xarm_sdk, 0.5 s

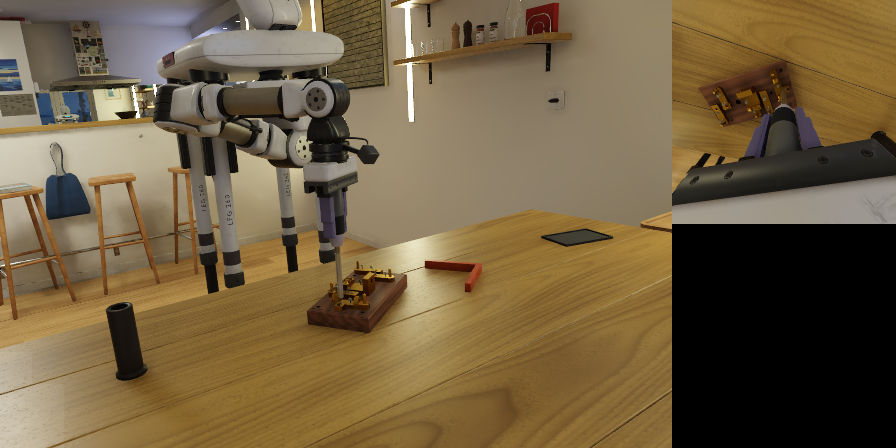R 705 -146 185, -1 0 -100, 51 -86 0, 31. Base. Camera 1426 -564 399, -84 49 -24, 52 85 -7
arm.set_servo_cartesian([704.7, -146.5, 184.9, -179.9, 0.3, 30.5])
arm.set_gripper_position(242)
base.move(0.0, 0.0, 0.0)

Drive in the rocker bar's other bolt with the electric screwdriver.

arm.set_servo_cartesian([708.7, -130.5, 187.5, -179.9, 0.4, 30.5])
arm.set_gripper_position(2)
base.move(-0.1, 0.2, 0.0)
